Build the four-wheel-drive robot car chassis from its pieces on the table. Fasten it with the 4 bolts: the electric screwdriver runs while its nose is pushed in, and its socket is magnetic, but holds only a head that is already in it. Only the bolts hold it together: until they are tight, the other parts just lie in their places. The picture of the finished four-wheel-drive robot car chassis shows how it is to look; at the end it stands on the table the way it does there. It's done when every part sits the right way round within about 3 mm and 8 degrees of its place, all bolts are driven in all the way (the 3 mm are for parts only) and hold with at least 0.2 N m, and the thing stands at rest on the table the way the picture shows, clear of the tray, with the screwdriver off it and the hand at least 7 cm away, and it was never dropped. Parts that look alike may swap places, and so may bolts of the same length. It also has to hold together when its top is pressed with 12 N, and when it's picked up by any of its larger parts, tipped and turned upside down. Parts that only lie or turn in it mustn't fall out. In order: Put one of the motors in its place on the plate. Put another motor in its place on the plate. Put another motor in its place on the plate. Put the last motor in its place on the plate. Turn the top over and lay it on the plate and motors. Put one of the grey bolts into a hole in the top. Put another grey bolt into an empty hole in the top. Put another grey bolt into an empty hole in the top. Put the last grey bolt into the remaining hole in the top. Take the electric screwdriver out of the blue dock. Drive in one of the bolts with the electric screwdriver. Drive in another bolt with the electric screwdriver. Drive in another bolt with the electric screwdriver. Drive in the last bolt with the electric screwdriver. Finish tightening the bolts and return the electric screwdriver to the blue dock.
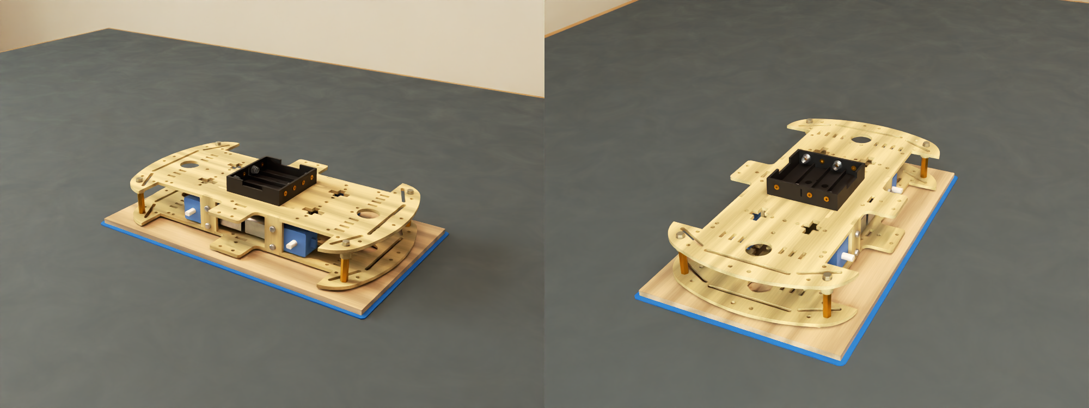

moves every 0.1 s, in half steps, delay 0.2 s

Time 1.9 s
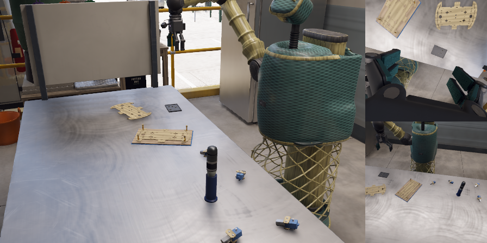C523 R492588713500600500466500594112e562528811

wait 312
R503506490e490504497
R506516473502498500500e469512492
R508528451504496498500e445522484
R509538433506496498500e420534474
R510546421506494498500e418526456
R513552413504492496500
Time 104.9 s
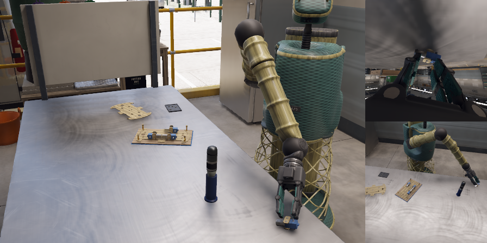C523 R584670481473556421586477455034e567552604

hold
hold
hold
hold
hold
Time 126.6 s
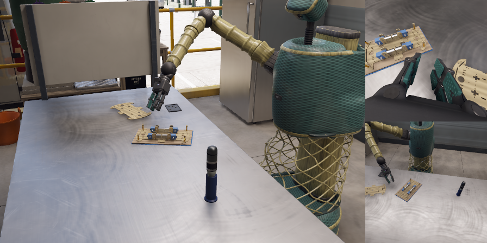C523 R462659691465567435430527566035e540559815

R476496570462546481500
R476496570461544483500
R478504570459542483500
R475506568456540481500e511540563
R475508566454538482500
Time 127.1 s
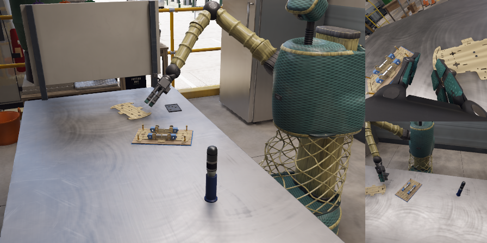C523 R456658710446551433469561572040e547551818

R477508566453536484500
R479512564451532484500
R479516562451528486500
R479516560453526488500
R484524547461520491500
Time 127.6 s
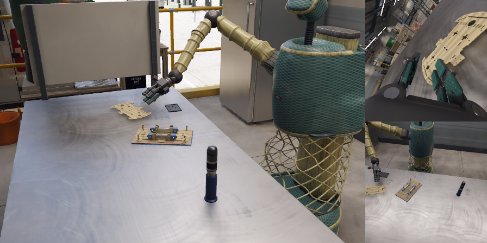C523 R450661728430533436503590543040e551569839

R488532531471514494500
R495536516484506497500
R500532506
R502518502
hold
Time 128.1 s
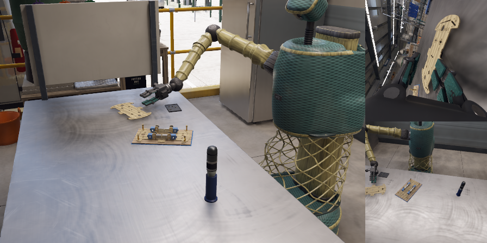C523 R446668740422520440515598512040e553592854

hold
hold
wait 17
R500500498
R500504498
R500508496
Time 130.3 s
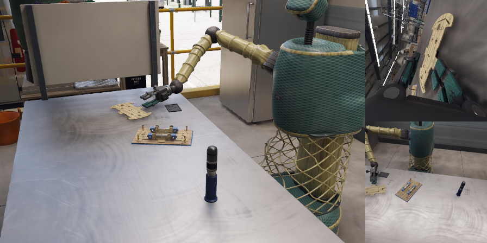C523 R446671740422519440515598512040e553594854

R498510496
R498508494500502500500
R496508494
R493506493
R489504493e489496487
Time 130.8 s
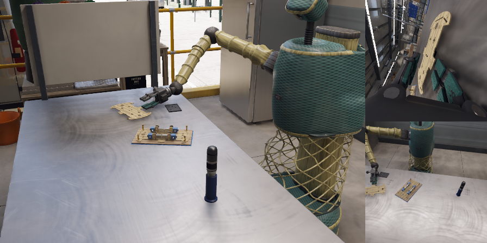C523 R445673739422519440515598512040e551594852

R487502493
R487500489
R487498487
R489498489
R491500491
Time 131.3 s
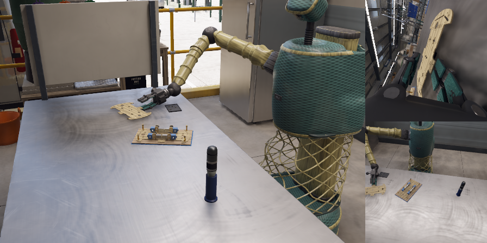C523 R442674737422519441515598512040e548593849

R493500493
R494498495
hold
R500498498
R502500498500500500460
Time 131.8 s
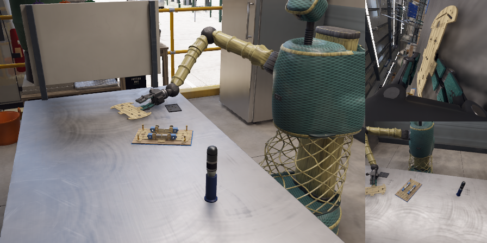C523 R440674735422519441515598512040e546593846

hold
hold
hold
R500498500
hold
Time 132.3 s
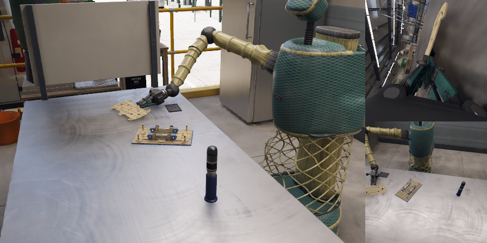C523 R440674735422519441515598511003e545593846

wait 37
R502490498
R500470498
R500442498
R502416502502498498500
R506404505503496492500
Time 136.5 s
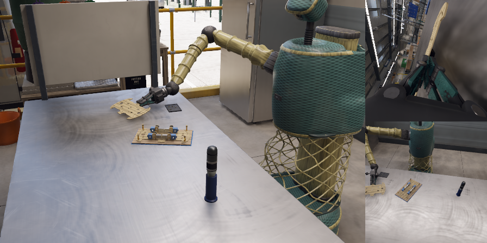C523 R439670735422519441515598512002e546591846

R513404507503492486500
R517412509505488482500
R523424514508486477500
R532432517510486473500
R538436519512486469500
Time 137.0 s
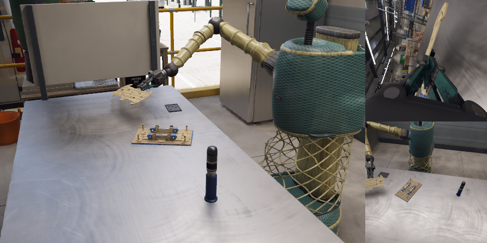C523 R442646737429530436526595516002e557578851

R546436526517482459500
R555440536522478448500
R562448541526478444500
R566460543528480444500
R566474541530482443500
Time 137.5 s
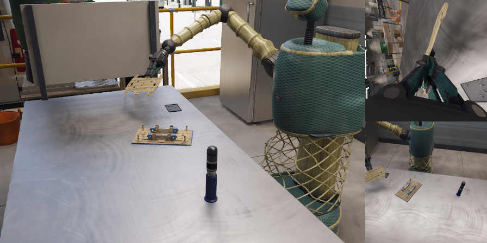C523 R455630745457561433554577535002e571559851

R561482539531482443500e491440441
R557492537534484447500
R553500536534486451500
R549508532531488457500e475466436
R540510525527490464500
